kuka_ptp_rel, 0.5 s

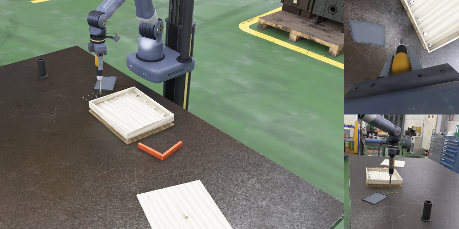R joints -18 31 81 0 68 -143, 501 141 178, 0 0 -100, 34 94 0, 36. Torso joints 430. Base. Camera 1514 1648 1062, -60 -59 -54, -73 68 5

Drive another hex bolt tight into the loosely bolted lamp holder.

PTP_REL {A1 0.91, A2 -2.91, A3 4.26, A4 0.00, A5 -1.35, A6 -0.91}
GRIP(0.0)
